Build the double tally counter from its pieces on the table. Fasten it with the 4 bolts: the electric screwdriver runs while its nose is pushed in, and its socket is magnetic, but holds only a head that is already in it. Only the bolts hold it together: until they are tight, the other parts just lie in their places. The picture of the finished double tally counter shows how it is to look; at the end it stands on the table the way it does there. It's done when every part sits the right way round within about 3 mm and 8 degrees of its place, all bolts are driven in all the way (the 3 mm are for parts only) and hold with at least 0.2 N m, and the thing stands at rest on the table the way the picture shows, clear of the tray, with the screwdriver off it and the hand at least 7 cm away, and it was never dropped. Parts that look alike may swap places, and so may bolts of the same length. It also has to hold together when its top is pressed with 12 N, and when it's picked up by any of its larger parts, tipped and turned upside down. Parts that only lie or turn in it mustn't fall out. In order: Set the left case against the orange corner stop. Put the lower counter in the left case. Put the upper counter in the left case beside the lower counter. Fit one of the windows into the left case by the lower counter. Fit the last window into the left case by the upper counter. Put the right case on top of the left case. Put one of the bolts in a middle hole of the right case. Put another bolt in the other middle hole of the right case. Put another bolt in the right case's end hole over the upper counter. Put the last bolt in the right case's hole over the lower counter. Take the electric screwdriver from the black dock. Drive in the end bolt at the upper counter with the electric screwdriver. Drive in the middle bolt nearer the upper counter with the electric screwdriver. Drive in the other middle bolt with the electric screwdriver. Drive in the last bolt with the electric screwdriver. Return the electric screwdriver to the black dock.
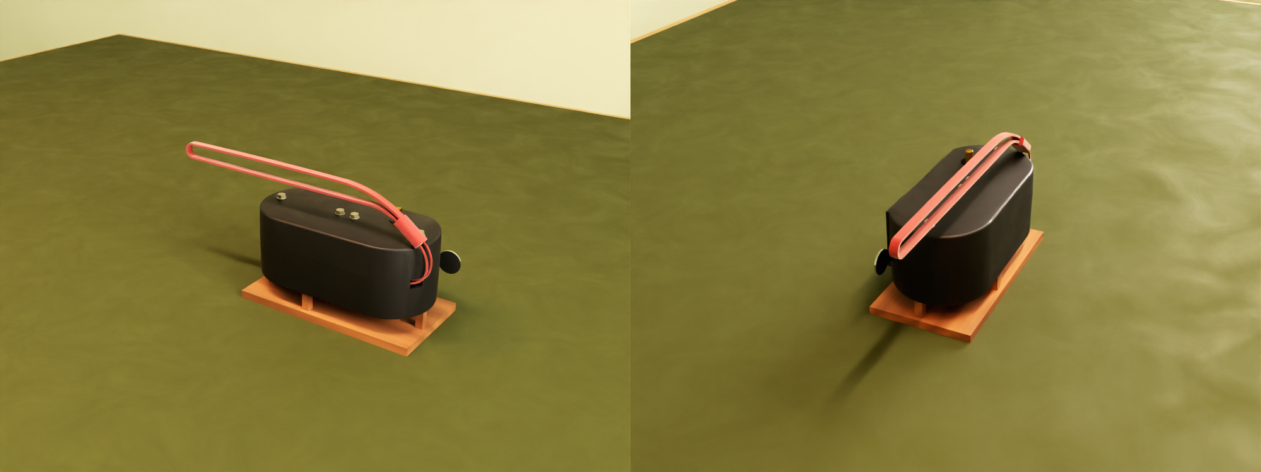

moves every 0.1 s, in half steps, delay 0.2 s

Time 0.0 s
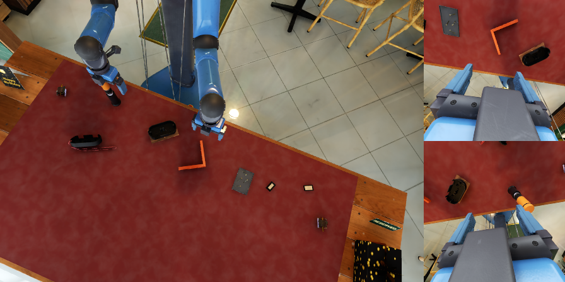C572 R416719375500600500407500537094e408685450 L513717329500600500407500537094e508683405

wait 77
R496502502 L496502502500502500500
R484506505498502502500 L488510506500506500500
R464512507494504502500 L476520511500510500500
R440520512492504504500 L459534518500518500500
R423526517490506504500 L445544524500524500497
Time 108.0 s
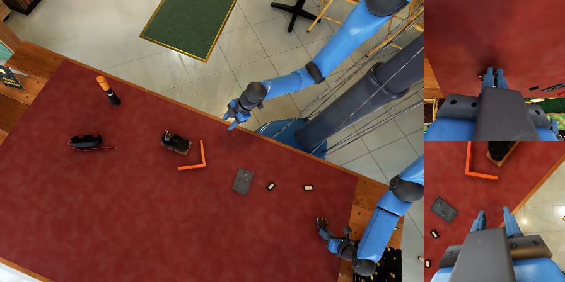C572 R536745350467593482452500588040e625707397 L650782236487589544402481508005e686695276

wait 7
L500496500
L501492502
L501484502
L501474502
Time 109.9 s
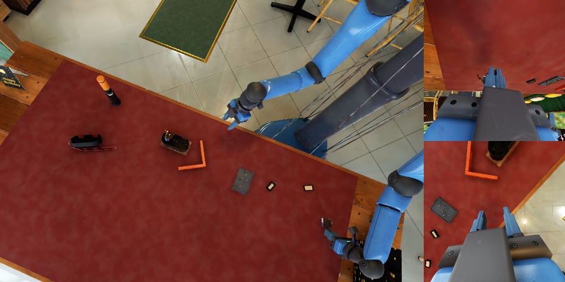C572 R536745350467593482452500588040e625707397 L650772236487589544402481508004e688697281

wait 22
L500498500497498499500
L498496501492496498500
L496496500485494495500
L492494498477492493500
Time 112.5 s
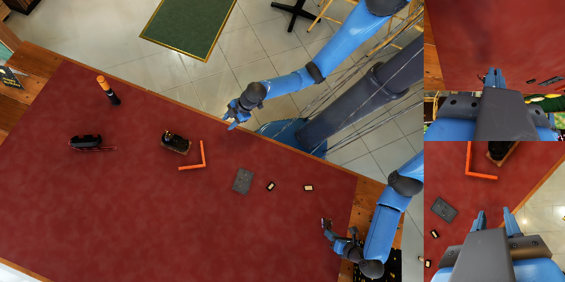C572 R536745350467593482452500588040e625707397 L650772236487589543402481508004e688698282

L490492499472490491500
R500500500 L491490501470490492500
L490490499468490493500
L489488497467488491500
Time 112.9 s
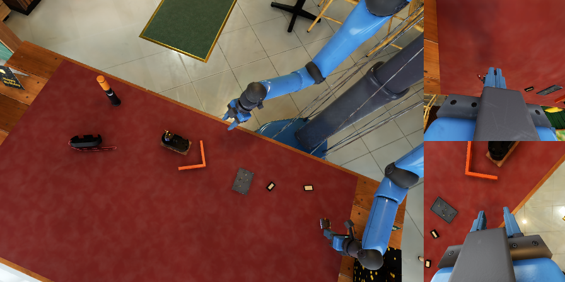C572 R536745350467593482452500588040e625707397 L649771236490596527401488505004e690702291

L491488496469488490500
L491488496470488492500
L491488496468488493500
L491488496467488491500
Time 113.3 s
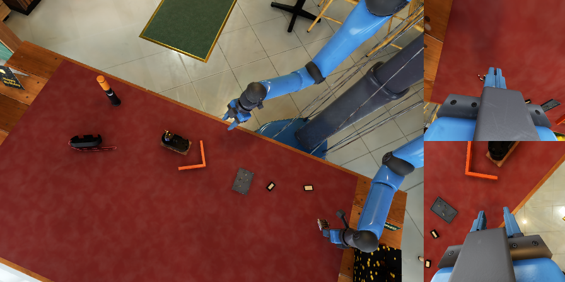C572 R536745350467593482452500588040e625707397 L647769235495600503400495498004e692705301

L490486499469490490500
L489484497469490490500
L491486496467488491500
L493484495467488491500
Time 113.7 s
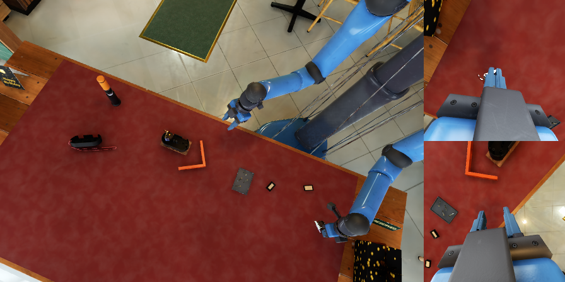C572 R536745350467593482452500588040e625707397 L644766234502598478401500490004e694706309

L493484500469490490500
L491484501469490490500
L493484500467488491500
L492482498468488493500
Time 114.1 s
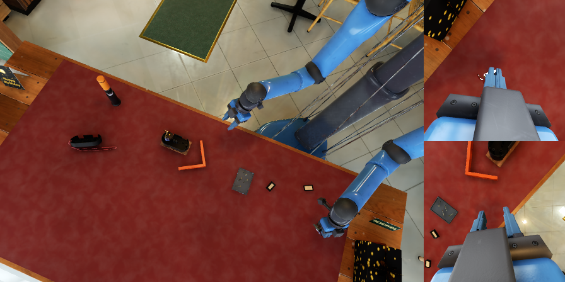C572 R536745350467593482452500588040e625707397 L642762234512589455402503481004e696707313

L490482499470490492500
L491482501469488490500
L493482500467488491500
L493480500469490490500
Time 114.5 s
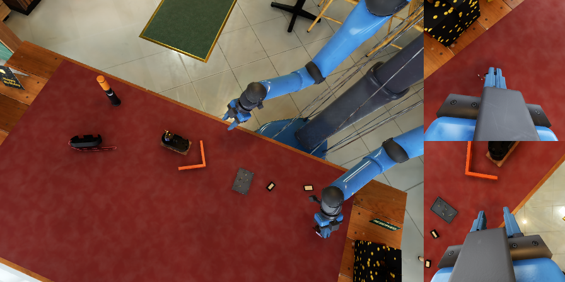C572 R536745350467593482452500588040e625707397 L641759233522574437404504471004e695707314

L494480501469490490500
L492482502470488492500
L494486501475490494500
L497490502484494496500
